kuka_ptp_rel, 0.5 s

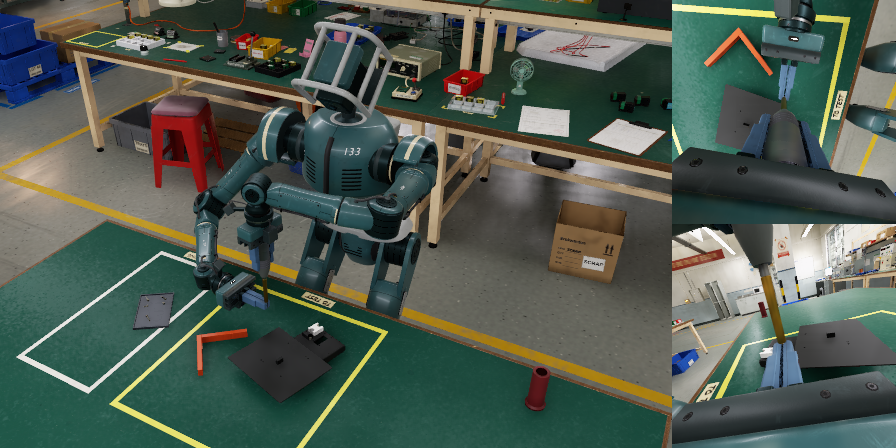R joints 29 37 -51 88 -39 47 -99, 450 -25 97, 10 100 -1, 100 -10 0, 1. L joints 95 11 -82 85 -86 99 -25, 452 -16 237, -1 -1 -100, -98 17 1, 37. Torso joints 353. Base. Camera 1550 816 1202, -74 -42 -53, -49 87 -1

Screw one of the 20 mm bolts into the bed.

R: PTP_REL {A1 -0.03, A2 0.01, A3 0.00, A4 0.07, A5 -0.03, A6 -0.04, A7 0.02}
R: GRIP(0.0)
L: PTP_REL {A1 0.77, A2 -0.13, A3 0.56, A4 -0.32, A5 0.66, A6 0.76, A7 -0.02}
L: GRIP(0.0)
